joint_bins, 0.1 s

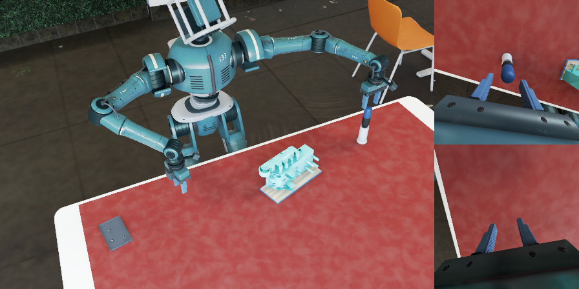R joints 103 55 -125 112 -92 64 -52, 411 -262 143, 0 0 -100, 95 30 0, 44. L joints 57 84 -54 65 -94 92 -12, 369 651 224, -2 -1 -100, 13 -99 1, 56. Torso joints 432. Base. Camera 1615 -470 1454, -71 22 -67, 36 93 -7

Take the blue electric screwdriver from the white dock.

128 128 128 128 128 128 128 102 128 128 128 128 128 128 128 130 128 128 128 128
